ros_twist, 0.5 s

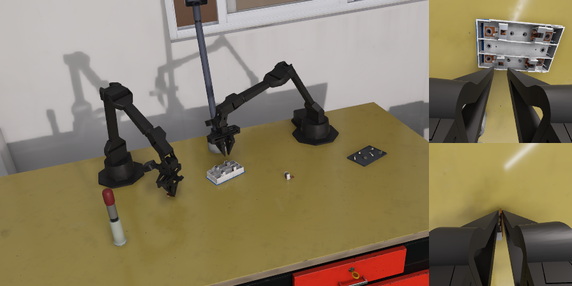R 318 -270 18, -2 -2 -100, 82 -57 0, 5. L 203 -7 87, 1 0 -100, 37 -93 1, 17. Camera 1875 -343 1095, -86 15 -49, 23 97 -10

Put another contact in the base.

right_twist: {linear: {x: 0.000, y: 0.000, z: 0.019}, angular: {x: 0.00, y: 0.00, z: 0.00}}
right_gripper: {position: 0.000}
left_twist: {linear: {x: 0.000, y: 0.000, z: 0.001}, angular: {x: 0.00, y: 0.00, z: 0.00}}
left_gripper: {position: 0.018}
